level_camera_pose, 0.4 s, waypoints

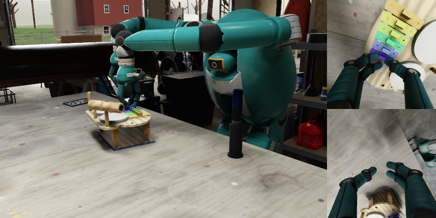R -201 243 1350, -1 100 0, 100 1 8, 21, tips 0 -20 145, 12 19 146, -12 19 147. L -136 273 1069, 0 100 0, -63 0 -78, 7, tips 0 15 146, 12 -14 147, -12 -5 145. Base. Camera 383, -1 26 96, 100 3 0
R450561588499600500600501508021t500500500i500500500m500500500 L466568517500600500437500422007t500500500i500500500m500500500 B500500500

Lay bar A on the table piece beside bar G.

R450561588499600499600501508022 L466568517500600500437500422014t500504500i500496500m500495500
